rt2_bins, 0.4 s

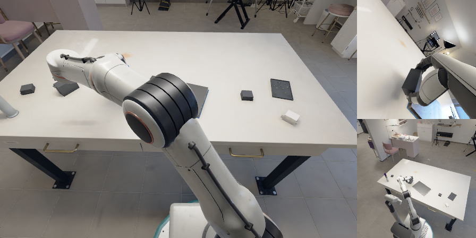R 667 420 85, 23 -32 -92, 96 -10 28, 79, tips 22 21 177, 34 121 178, 9 121 177, -14 61 79, -31 60 72. Base. Head 0 50. Camera 19 158 592, 64 0 -77, 0 -100 0

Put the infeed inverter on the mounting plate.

0 137 85 133 176 116 56 134 128 128 128 128 128 128 128 128 128 128 128 128 128 128 128 128 128 128 128 128
